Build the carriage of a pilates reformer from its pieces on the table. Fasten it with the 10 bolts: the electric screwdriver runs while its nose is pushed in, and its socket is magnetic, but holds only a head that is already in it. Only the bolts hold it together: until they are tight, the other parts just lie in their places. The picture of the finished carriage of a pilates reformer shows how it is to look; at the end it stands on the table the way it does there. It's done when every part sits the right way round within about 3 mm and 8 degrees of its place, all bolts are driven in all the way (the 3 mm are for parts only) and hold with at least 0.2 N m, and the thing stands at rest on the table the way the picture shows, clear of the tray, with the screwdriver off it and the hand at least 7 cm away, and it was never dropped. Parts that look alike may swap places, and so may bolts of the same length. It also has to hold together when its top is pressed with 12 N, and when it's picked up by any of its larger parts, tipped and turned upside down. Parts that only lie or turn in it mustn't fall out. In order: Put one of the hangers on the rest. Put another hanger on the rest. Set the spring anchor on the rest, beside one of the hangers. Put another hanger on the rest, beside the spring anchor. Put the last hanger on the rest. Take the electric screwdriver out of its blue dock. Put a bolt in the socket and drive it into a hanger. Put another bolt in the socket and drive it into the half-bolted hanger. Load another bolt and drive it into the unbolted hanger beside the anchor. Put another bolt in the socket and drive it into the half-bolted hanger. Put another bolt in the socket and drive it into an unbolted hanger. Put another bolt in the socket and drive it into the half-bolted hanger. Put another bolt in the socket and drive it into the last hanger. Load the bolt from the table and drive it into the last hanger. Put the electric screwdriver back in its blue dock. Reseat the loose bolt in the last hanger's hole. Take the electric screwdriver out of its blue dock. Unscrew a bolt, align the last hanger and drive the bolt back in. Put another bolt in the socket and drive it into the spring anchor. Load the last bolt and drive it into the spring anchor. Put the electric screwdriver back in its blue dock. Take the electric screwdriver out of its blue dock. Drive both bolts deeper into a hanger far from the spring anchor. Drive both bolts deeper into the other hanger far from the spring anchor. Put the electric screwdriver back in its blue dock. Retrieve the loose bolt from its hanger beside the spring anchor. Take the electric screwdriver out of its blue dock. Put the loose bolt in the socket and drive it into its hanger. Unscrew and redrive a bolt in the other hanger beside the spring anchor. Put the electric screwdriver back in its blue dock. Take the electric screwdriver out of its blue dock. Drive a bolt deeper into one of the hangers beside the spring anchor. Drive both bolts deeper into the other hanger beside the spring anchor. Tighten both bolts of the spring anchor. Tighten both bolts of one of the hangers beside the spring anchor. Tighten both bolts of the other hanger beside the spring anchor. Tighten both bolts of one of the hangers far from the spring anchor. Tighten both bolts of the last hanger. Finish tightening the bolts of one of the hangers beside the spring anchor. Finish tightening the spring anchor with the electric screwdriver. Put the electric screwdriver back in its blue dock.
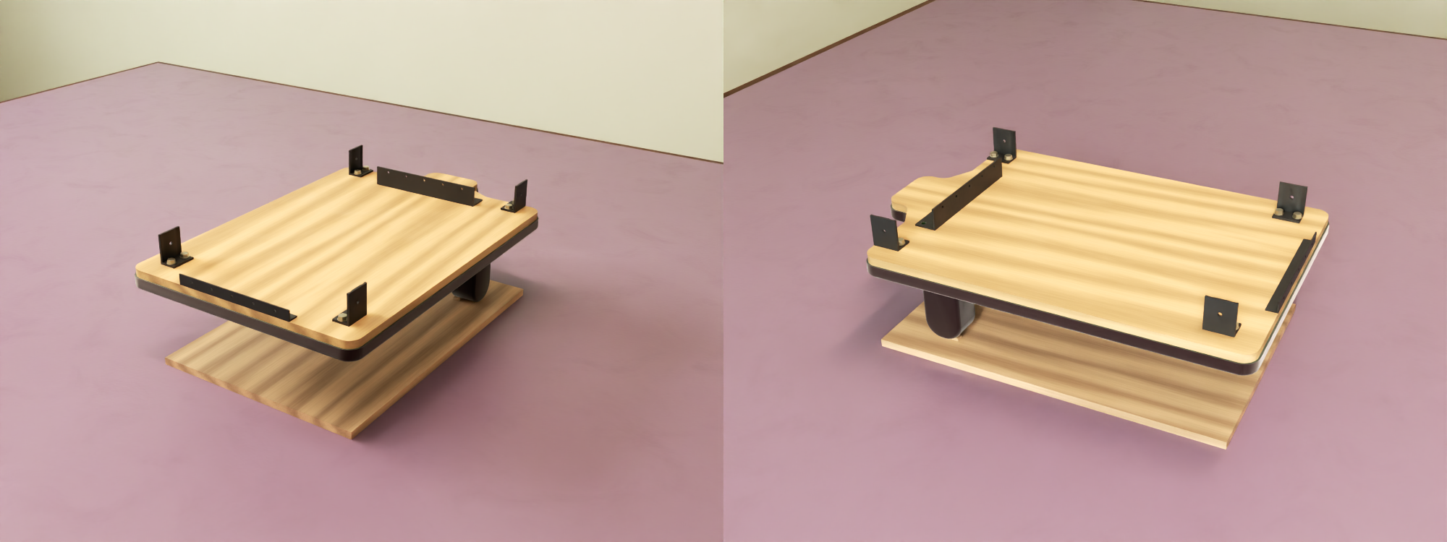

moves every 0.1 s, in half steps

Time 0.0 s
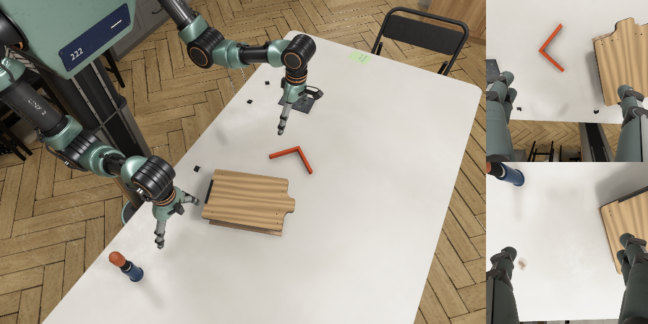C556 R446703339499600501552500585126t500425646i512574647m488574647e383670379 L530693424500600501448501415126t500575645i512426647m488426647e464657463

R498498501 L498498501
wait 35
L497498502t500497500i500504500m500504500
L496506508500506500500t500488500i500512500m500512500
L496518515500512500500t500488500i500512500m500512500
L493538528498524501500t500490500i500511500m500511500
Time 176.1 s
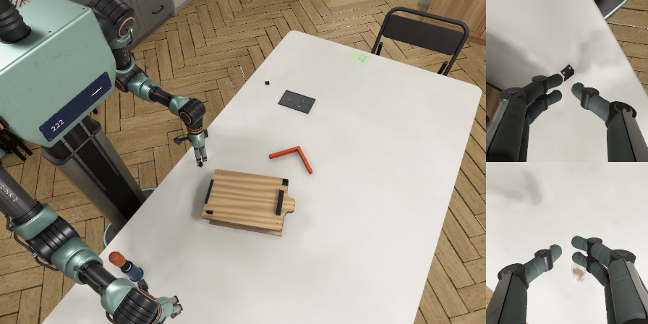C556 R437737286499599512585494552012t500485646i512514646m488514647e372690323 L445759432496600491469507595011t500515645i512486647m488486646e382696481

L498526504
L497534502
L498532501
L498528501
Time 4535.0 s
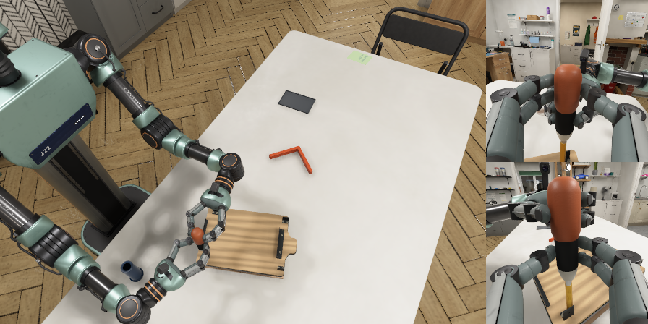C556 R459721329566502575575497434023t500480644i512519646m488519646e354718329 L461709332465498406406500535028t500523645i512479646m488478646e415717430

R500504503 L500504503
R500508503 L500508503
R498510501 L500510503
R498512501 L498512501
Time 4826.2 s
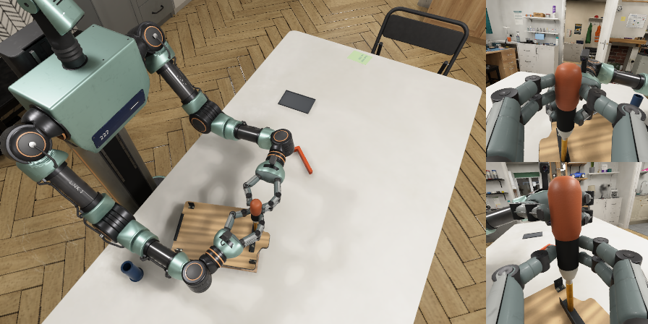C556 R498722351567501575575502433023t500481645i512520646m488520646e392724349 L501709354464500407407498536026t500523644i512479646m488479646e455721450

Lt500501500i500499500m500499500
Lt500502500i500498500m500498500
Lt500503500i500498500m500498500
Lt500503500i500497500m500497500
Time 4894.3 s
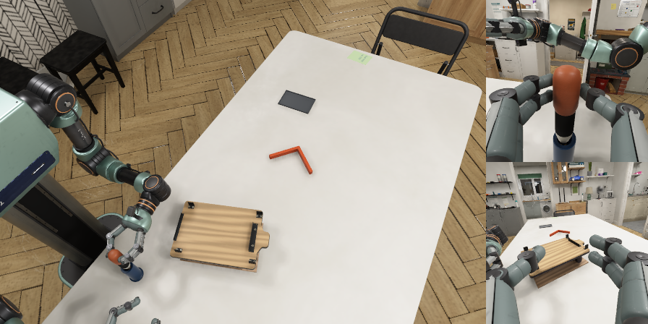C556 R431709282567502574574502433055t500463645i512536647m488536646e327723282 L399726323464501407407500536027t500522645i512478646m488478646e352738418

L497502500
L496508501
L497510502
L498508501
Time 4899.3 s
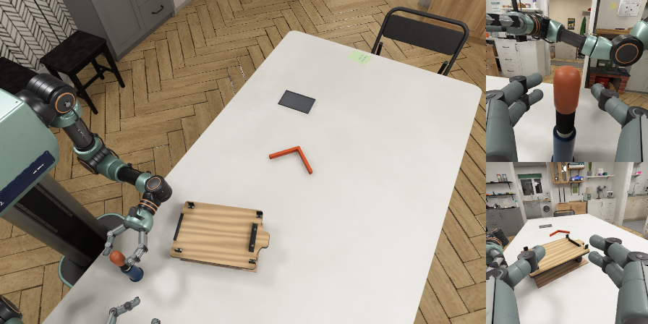C556 R431709282567502574574502433055t500463645i512536647m488536646e327723282 L399728325464501407407500536061t500540645i512461646m488461646e352738420

L518488551505502496500
L524496567510506490500
L530504575518508484500
L538514581532512476500
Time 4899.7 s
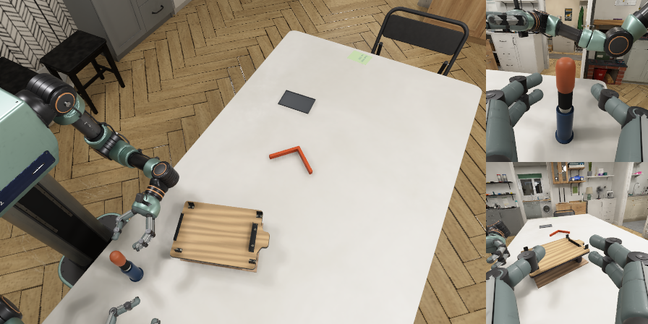C556 R431709282567502574574502433055t500463645i512536647m488536646e327723282 L404728338462511408408503539061t500540645i512461646m488461646e363736436

L543518582540514470500
L547520584545514470500
L550518585545514470500
L551512586545512470500
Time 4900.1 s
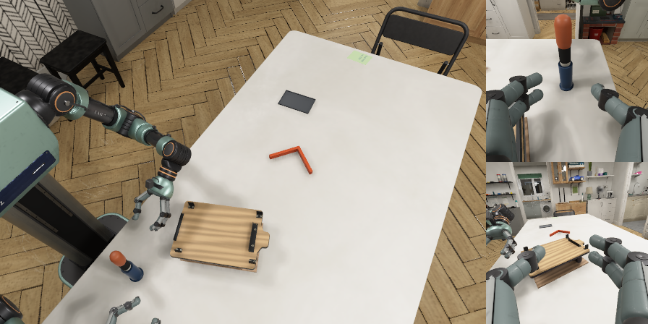C556 R431709283567502574574502433055t500463645i512536647m488536646e327723282 L414733355459545421414508550061t500540645i512461646m488461646e381727452

L554502587544508472500
L557492587543504474500
L557488587541502475500
L558486589541502475500
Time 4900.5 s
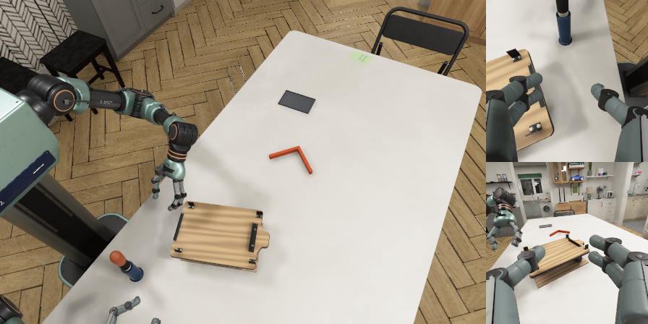C556 R431709283567502574574502433055t500463645i512536647m488536646e327723282 L427733374468574441417509556061t500540645i512461646m488461646e393713464

L557488587539500476500
L556494583538498477500
L555504581536498478500
L554520580535498479500
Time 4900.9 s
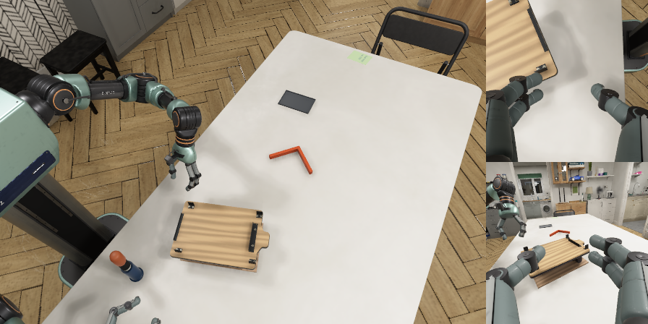C556 R431709283567502574574502433055t500463645i512536647m488536646e327723282 L439733391482591463418507557061t500540645i512461646m488461646e399701471

L555532581533498481500
L550536585533498481500
L547534587534498482500
L541528579531500485500
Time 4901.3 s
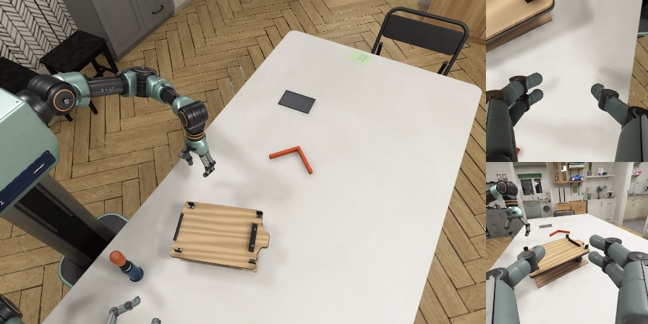C556 R431709283567503574574502433055t500463645i512536647m488536646e327723282 L451740409495599485418504557061t500540645i512461646m488461646e399697474

L533522565526500488500
L524514549520500490500
L511504529512498493500
L504498512
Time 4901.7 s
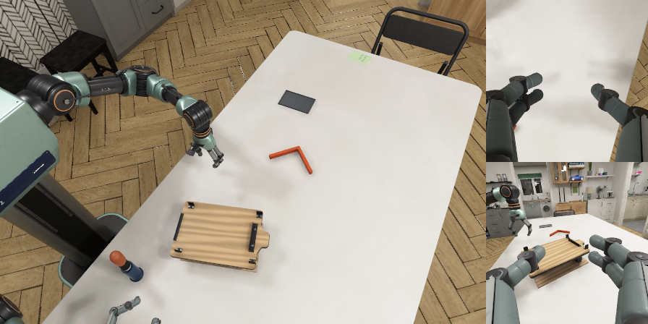C556 R431709283567503574574502433055t500463645i512536647m488536646e327723282 L457744420501600499418501557061t500540645i512461646m488461646e399697474

L498498504
hold
hold
hold
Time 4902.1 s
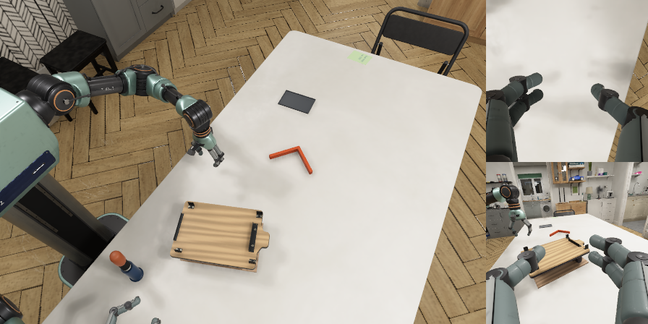C556 R431709283567503574574502433055t500463645i512536647m488536646e327723282 L457744420501600500418501557061t500540645i512461646m488461646e399697475

hold
hold
hold
hold
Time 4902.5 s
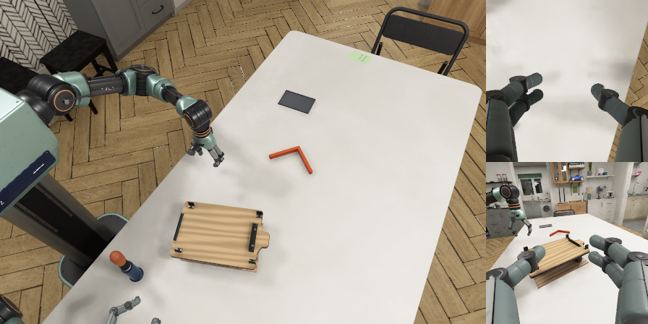C556 R431709283567503574574502433055t500463645i512536647m488536646e327723282 L457744420501600500418501557061t500540645i512461646m488461646e399697475

hold
hold
hold
hold
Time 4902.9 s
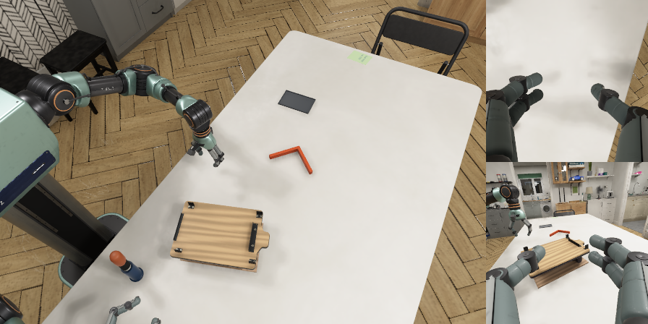C556 R431709283567503574574502433055t500463645i512536647m488536646e327723282 L457744420501600500418501557061t500540645i512461646m488461646e399697475

done
